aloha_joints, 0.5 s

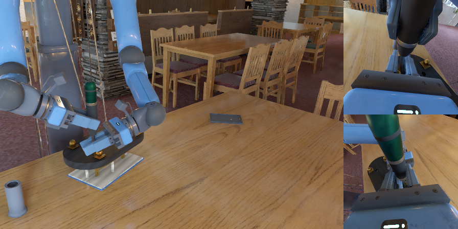R joints 12 13 91 64 -101 103, 526 -110 219, 10 88 -47, 99 -14 -5, 30. L joints -16 24 53 74 -77 83, 521 -129 139, -10 -95 -30, -99 10 3, 19. Torso joints 724. Base. Camera 1291 -403 573, -74 55 -38, 58 81 3
[-0.283, 0.417, 0.933, 1.293, -1.341, 1.444, 0.20, 0.209, 0.225, 1.593, 1.113, -1.771, 1.804, 0.31, 0.724, 0.000, 0.000, 0.000]

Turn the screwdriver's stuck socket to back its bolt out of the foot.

[-0.277, 0.509, 0.782, 1.282, -1.433, 1.355, 0.00, 0.210, 0.221, 1.601, 1.114, -1.762, 1.791, 0.00, 0.725, 0.000, 0.000, 0.000]
